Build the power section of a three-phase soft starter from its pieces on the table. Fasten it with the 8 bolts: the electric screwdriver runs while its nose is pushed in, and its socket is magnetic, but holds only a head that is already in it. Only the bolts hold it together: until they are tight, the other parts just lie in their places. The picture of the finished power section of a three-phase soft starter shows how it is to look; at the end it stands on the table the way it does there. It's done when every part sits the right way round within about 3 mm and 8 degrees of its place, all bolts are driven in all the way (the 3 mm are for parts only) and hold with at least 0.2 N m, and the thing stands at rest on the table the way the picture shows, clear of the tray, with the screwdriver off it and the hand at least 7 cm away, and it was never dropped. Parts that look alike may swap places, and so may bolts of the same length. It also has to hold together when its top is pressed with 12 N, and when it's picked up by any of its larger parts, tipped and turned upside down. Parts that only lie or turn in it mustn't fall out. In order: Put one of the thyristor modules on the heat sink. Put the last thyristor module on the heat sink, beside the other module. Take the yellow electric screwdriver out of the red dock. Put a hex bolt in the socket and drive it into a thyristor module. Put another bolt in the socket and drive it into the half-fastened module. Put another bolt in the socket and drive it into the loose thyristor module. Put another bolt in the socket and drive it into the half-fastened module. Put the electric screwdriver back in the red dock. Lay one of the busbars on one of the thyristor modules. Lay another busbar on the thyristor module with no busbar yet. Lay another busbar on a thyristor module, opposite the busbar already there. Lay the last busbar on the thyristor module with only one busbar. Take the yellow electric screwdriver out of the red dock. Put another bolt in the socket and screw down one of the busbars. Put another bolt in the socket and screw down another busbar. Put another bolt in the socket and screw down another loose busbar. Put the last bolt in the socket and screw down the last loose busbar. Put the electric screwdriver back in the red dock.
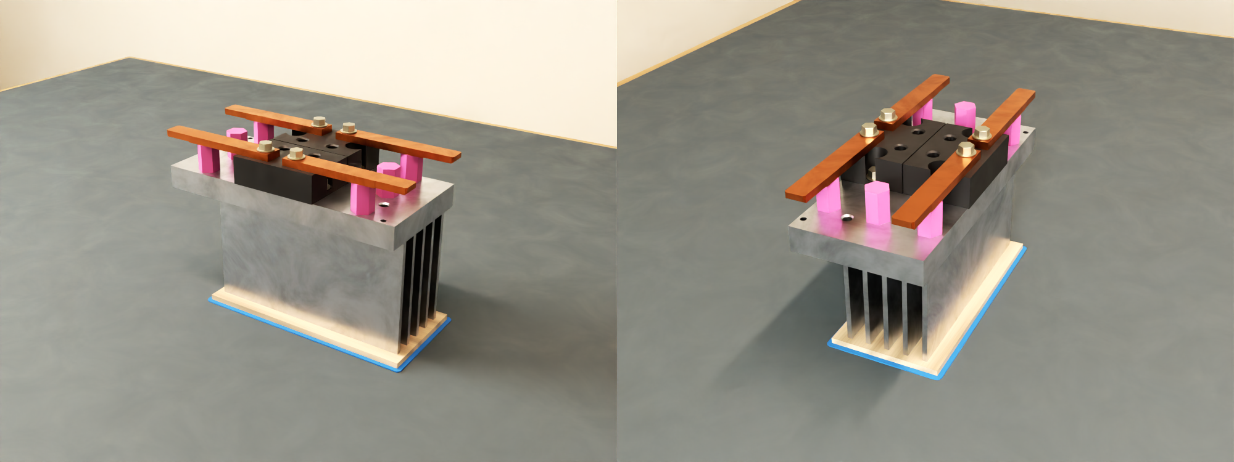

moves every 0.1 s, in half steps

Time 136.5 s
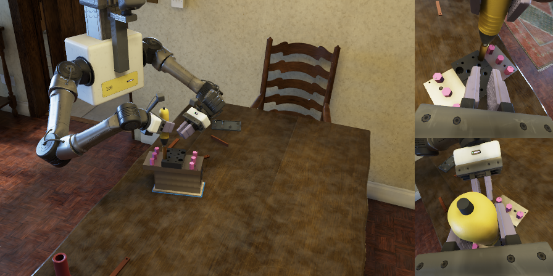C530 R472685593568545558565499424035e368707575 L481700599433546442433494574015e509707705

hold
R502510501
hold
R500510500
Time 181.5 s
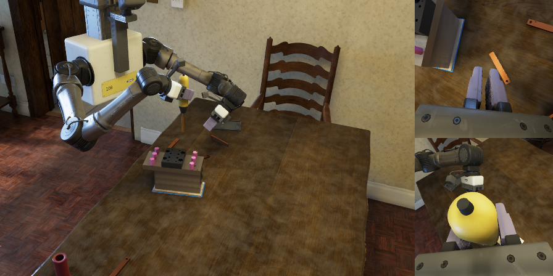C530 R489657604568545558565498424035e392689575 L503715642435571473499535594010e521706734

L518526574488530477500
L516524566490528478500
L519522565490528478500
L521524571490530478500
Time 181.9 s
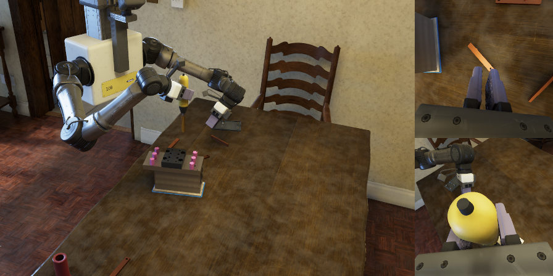C530 R489657603568545558565498424035e392689575 L507721659444580480528541587010e522707746

L521524571490530478500
L520524568490530478500
L519522565490528478500
L519522565490528478500
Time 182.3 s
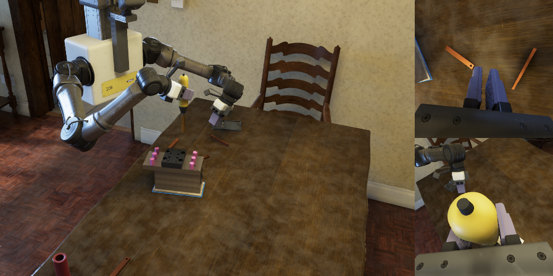C530 R489657603568545558565498424035e392689575 L510727674454587484552541575010e522706759

L520524568488530477500e495484570
L522528572489532475500
L520526568488530477500
L517522561489526479500
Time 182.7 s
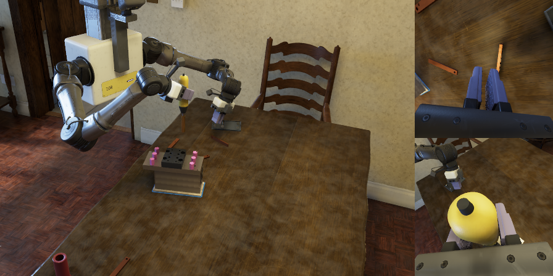C530 R489658604568545558565498424035e392689575 L514733689466593485573536558010e520703774

L519522565490528478500
L524524573489532475500
L522522569488530477500
L518520560489526479500
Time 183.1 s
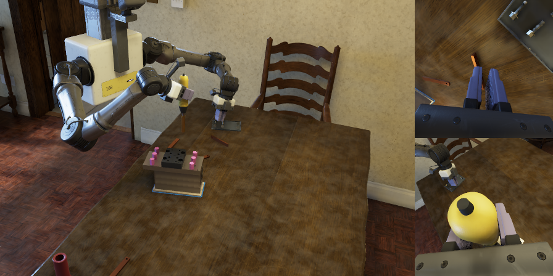C530 R489658604568545558565498424035e392689575 L518738704478596484588526539010e516699789

L517522564488528477500
L522526576488534474500
L523526582487536471500
L524524577489534472500
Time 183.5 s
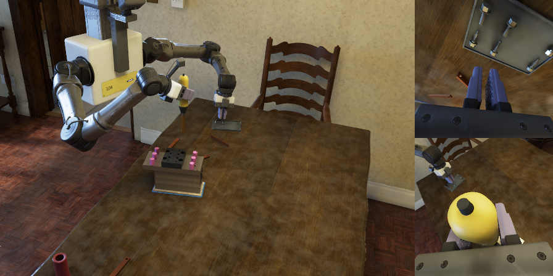C530 R489658604568545558565498424035e392689575 L523744720492597478598511515010e509690805

L518520560490528478500
L513514540492518486500
L506506520497508493500
L503502507499504497500
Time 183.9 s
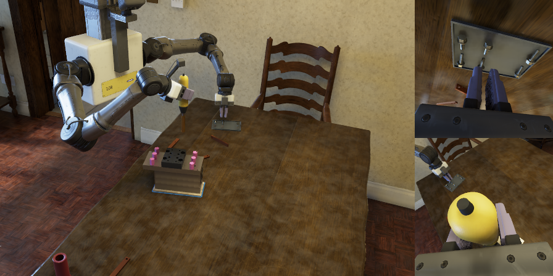C530 R489658604568545558565498424035e392689575 L526747728498597475600503504010e505682813

hold
hold
hold
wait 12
L500510500
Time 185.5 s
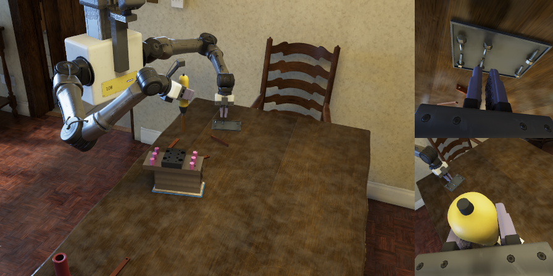C530 R489658604568545558565498424035e392689575 L526747728498597475600502503010e505682813

L500524500
L498534499502500501500
L498534499
L498530499
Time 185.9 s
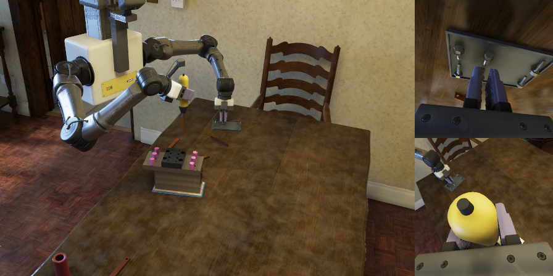C530 R489658604568545558565498424035e392689575 L526753728498597475600503503010e505685812

L500524500
L500518500
L500516500
L500510504
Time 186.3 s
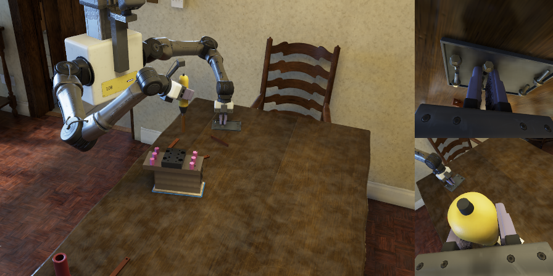C530 R489658604568545558565498424035e392689575 L525757728498597475600503503010e505686811

L501504510
L502500513
L501500510
L500500507507500500500
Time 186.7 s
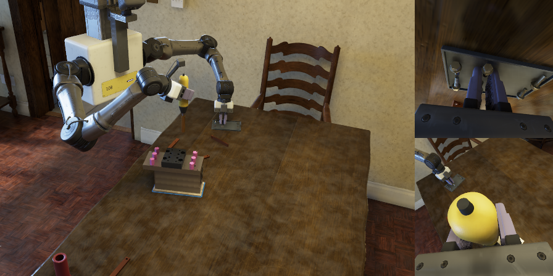C530 R489658604568545558565498424035e392689575 L526758730498597476600503503010e505685813

L501502505516500500500
L501504503524500498500
L502506504530500497500
L500506504529500499500
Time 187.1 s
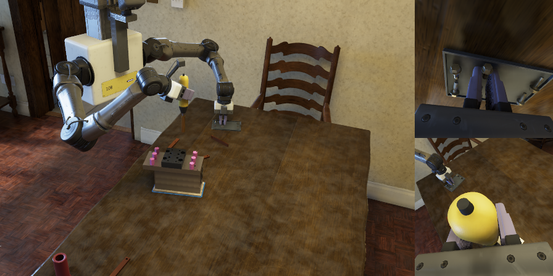C530 R489658604568545558565498424035e392689575 L526758731499600493600501503010e507689809

L501504503523500500500
L501502503
L502500501504500500500
hold
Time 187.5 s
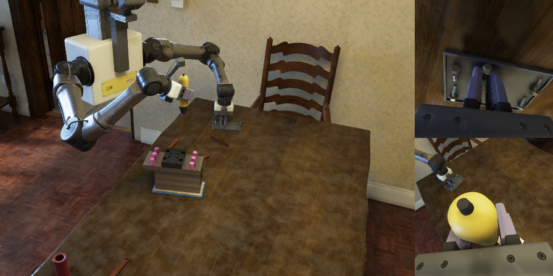C530 R489658604568545558565498424035e392689575 L526758732499600501600501503010e508692806

L501500498500500500490
hold
hold
hold
hold
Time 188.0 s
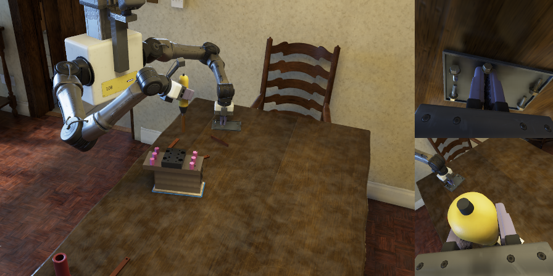C530 R489658604568545558565498424035e392689575 L526758732499600502600501503005e508692806

hold
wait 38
L500488500
L498470499
L497454489501506494500
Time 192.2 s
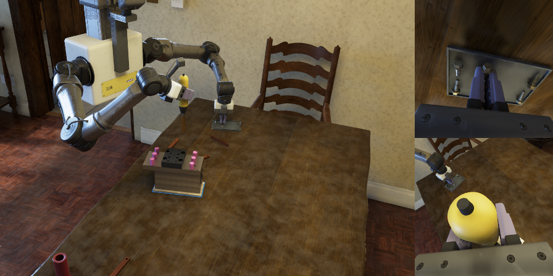C530 R489658604568545558565498424035e392689575 L526755732499600501600501503005e508691806

L493450473501514487500
L484454449502528478500
L477462430502540469500
L475470422503546464500e527536444
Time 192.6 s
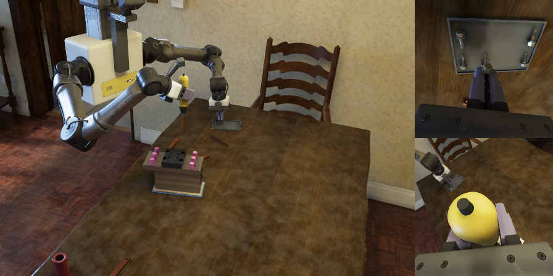C530 R489658604568545558565498424035e392689575 L523746721517598501597483481005e511694801

L477476426502542466500
L482480438501534471500
L483482448502528478500
L482484449502530478500
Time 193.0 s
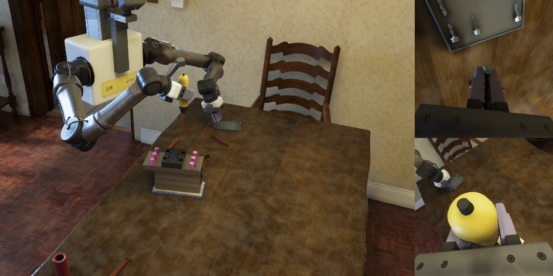C530 R489658604568545558565498424035e392690575 L520742709536593496584466459005e515700790

L479480441502534473500
L479480438502534473500
L481478439501532475500
L484480446501530475500
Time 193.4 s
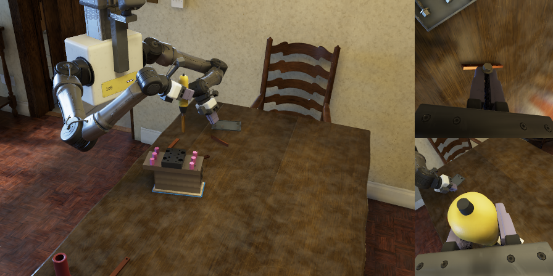C530 R489658603568545558565498424035e392690575 L517738697551585487564452440005e518705779

L483482448500528477500
L480482444501530475500
L478478435502534473500
L477478437502534473500
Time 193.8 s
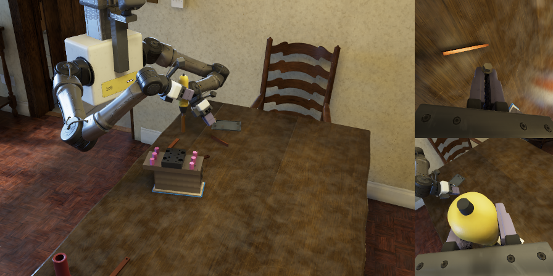C530 R489658604568545558565498424035e392690575 L513733685561575475540444428005e520708768

L481480446500530477500
L482482449500530477500
L479480441502532473500
L476478434502534473500
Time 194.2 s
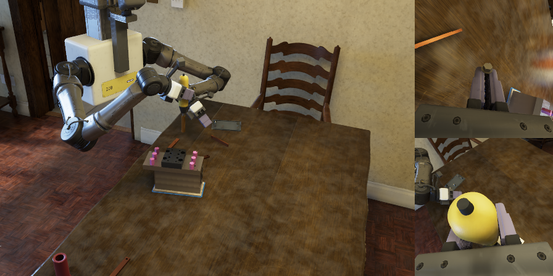C530 R489658604568545558565498424035e392690575 L510729673567564461512440421005e521708758

L475478436502534473500e507488450
L478480443501530475500
L482480449502528478500
L477480444502530478500
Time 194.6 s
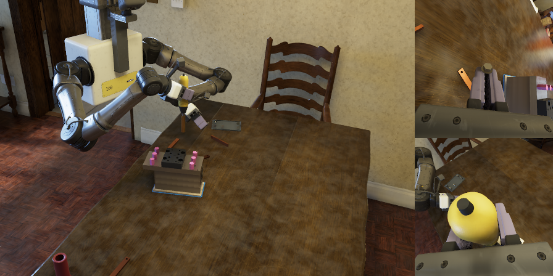C530 R489658604568545558565498424035e392689575 L506724661567553448485441421005e522706749

L473476437502534473500
L471478436500534472500
L476480443500532477500
L479482450502530478500
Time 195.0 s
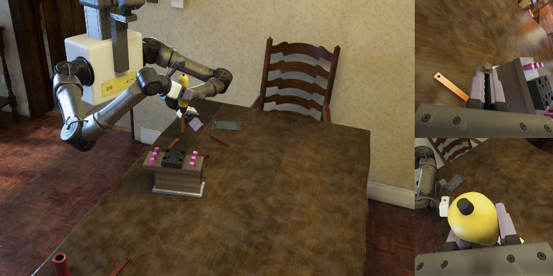C530 R489658604568545558565498424035e392689575 L501720648561542433456447427005e523704740

L476478446501532475500
L474478438502532473500
L471476436502534473500
L475480441501532475500e503468464
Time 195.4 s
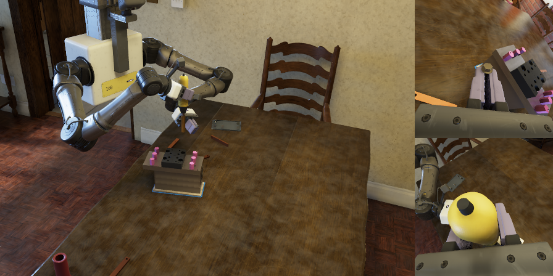C530 R489658603568545558565498424035e392689575 L496714635551532420432459440005e523699733

L477482449502530478500
L475482448502530478500
L468478437500536472500
L464474427502542466500
